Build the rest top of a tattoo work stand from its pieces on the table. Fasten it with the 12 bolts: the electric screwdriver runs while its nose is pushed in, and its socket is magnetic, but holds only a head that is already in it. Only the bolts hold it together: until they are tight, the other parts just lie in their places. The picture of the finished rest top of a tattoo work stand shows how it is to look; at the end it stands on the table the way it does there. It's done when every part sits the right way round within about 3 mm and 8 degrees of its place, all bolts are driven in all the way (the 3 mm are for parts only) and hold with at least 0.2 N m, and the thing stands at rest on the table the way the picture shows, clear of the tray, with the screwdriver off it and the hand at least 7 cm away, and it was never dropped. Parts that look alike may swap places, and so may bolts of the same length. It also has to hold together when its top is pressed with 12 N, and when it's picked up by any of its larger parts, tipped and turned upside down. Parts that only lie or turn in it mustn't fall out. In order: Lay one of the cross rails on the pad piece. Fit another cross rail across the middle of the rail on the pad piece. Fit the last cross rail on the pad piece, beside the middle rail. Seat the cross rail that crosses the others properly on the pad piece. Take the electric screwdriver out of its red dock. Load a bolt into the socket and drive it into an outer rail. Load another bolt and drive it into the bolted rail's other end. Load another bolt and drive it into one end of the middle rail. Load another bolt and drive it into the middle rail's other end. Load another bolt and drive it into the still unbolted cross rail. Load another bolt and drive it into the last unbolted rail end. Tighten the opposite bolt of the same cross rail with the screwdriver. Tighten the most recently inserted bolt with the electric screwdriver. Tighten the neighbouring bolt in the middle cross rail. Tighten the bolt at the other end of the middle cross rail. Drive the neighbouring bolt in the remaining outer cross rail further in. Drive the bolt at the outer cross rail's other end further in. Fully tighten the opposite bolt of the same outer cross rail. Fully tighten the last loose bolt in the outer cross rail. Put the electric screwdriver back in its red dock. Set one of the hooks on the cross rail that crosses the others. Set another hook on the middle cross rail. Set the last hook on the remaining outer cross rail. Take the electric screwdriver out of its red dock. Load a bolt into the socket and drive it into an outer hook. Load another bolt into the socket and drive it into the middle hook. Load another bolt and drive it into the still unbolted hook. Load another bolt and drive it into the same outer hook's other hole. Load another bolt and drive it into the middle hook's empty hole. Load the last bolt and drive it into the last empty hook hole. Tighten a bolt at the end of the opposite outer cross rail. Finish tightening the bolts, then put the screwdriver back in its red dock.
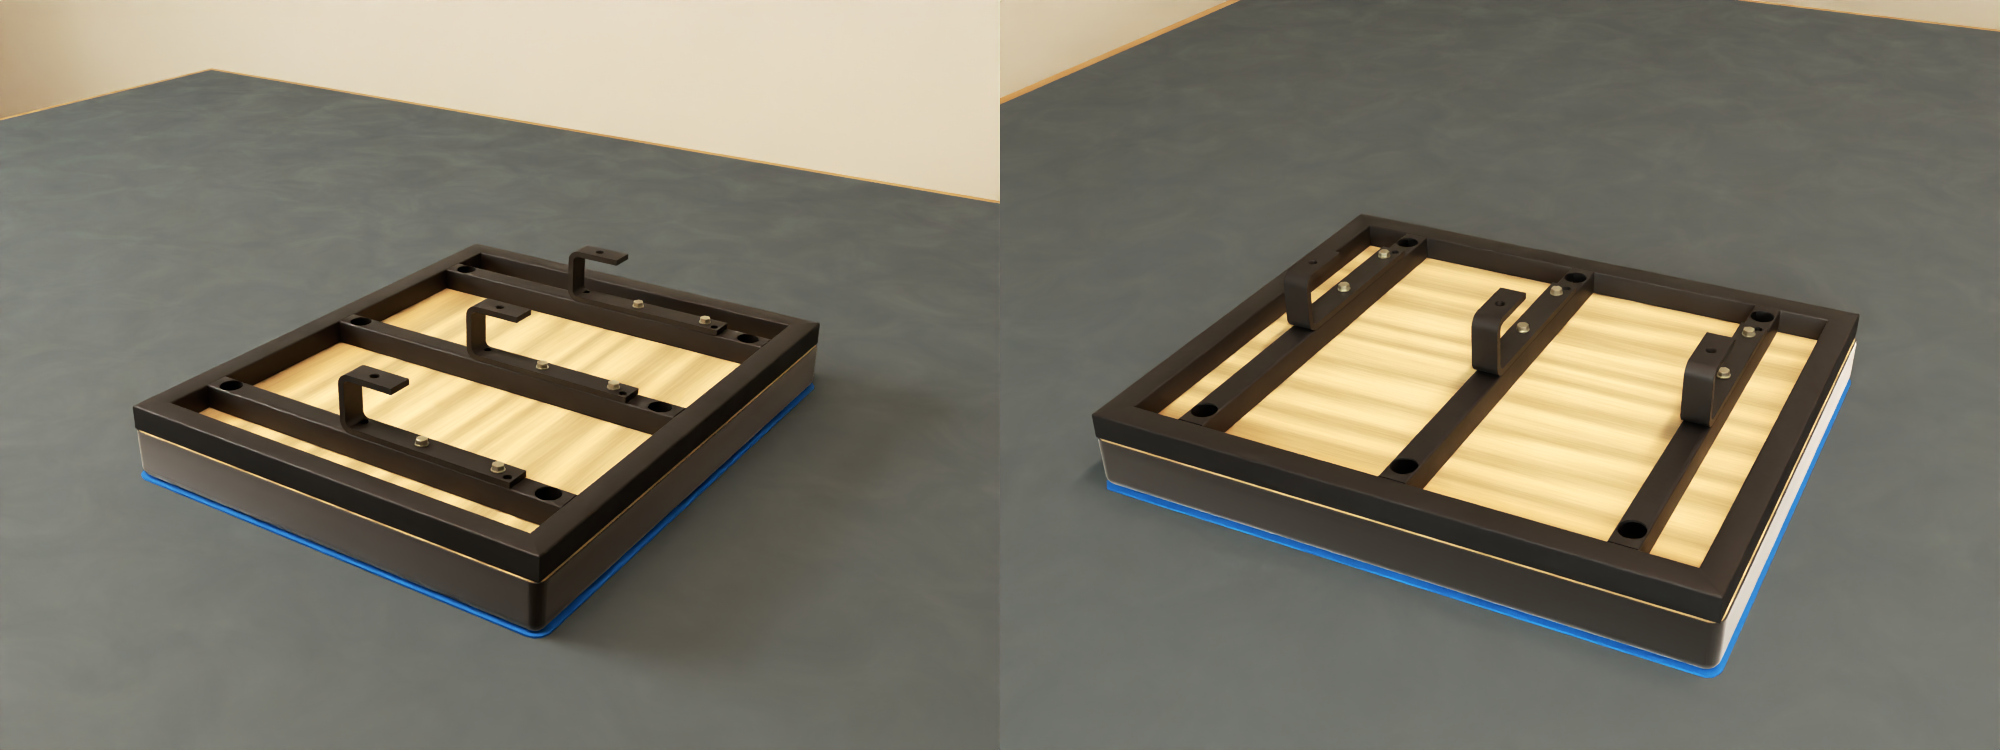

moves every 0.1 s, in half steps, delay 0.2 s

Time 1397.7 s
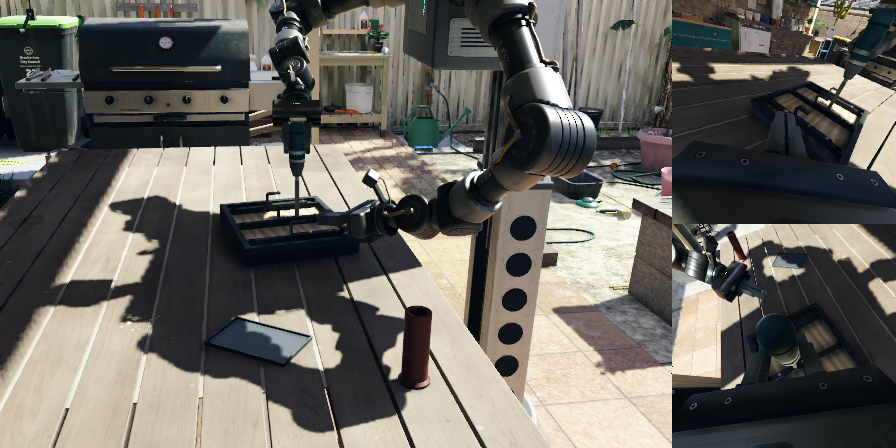C520 R479583602505564423400500494036e469517714 L494606555416521551552500586002e579549482

R500506500500502500500
hold
R500506500
R500506500500502498500
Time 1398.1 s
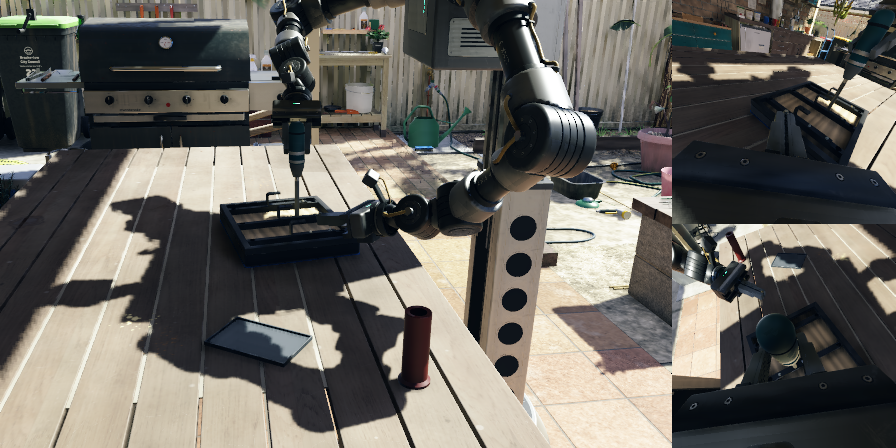C520 R479584602504564423400500495036e469517714 L494606555416521551552500586002e579549482

hold
hold
R502506500502502500500
Re497500494
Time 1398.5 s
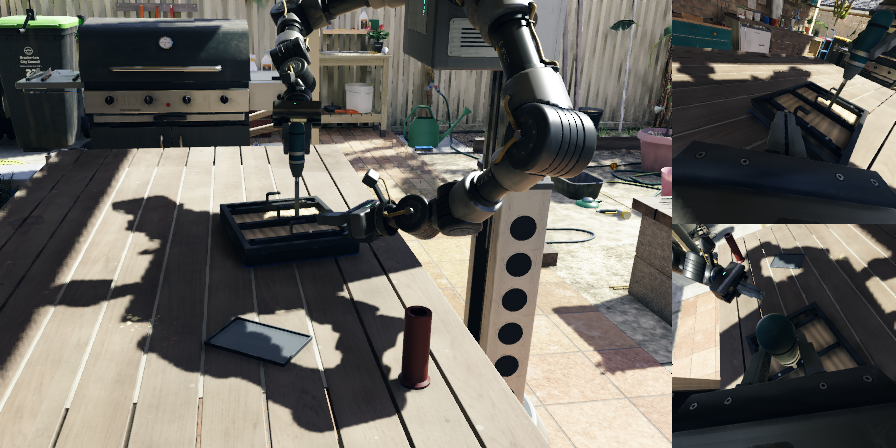C520 R479584602503564423400500496036e469518714 L494606555416521551552500586002e579549482

hold
R500498500500500500500
hold
hold
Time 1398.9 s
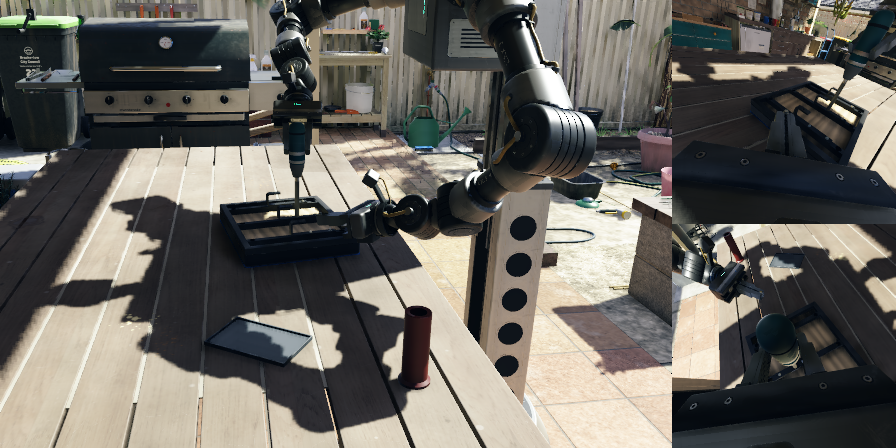C520 R479584602503564423400500496036e469518714 L494606555416521551552500586002e579549482

hold
hold
hold
hold
